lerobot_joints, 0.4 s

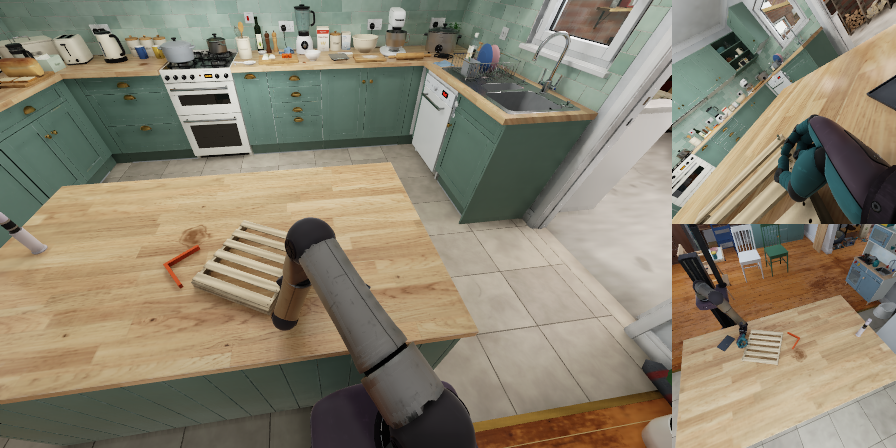R joints -26 77 13 93 45 -86 67, 619 216 58, 92 36 -17, 37 -93 3, 0, tips 18 38 106, 19 53 108, 7 44 69, -10 41 62, -21 40 56. Torso joints 679. Base. Camera 23 145 807, 70 -9 -71, -13 -99 0
{"j1.pos": -25.6, "j2.pos": 77.1, "j3.pos": 13.2, "j4.pos": 93.4, "j5.pos": 44.9, "j6.pos": -85.6, "j7.pos": 66.9, "grip.pos": 0, "thumb_x.pos": 17.7, "thumb_y.pos": 37.6, "thumb_z.pos": 106.1, "index_x.pos": 18.9, "index_y.pos": 52.9, "index_z.pos": 108.0, "middle_x.pos": 6.8, "middle_y.pos": 43.8, "middle_z.pos": 69.4, "ring_x.pos": -10.1, "ring_y.pos": 40.9, "ring_z.pos": 62.1, "little_x.pos": -21.3, "little_y.pos": 40.1, "little_z.pos": 56.2, "t1.pos": 678.8, "forward.pos": 0.0, "left.pos": 0.0, "turn_left.pos": 0.0}

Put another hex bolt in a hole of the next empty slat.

{"j1.pos": -26.5, "j2.pos": 79.1, "j3.pos": 14.0, "j4.pos": 90.6, "j5.pos": 46.7, "j6.pos": -88.0, "j7.pos": 67.6, "grip.pos": 0, "thumb_x.pos": 17.7, "thumb_y.pos": 38.9, "thumb_z.pos": 105.0, "index_x.pos": 18.9, "index_y.pos": 51.6, "index_z.pos": 106.8, "middle_x.pos": 6.8, "middle_y.pos": 43.8, "middle_z.pos": 69.3, "ring_x.pos": -10.2, "ring_y.pos": 41.1, "ring_z.pos": 62.0, "little_x.pos": -20.5, "little_y.pos": 40.1, "little_z.pos": 56.7, "t1.pos": 678.9, "forward.pos": 0.0, "left.pos": 0.0, "turn_left.pos": 0.0}
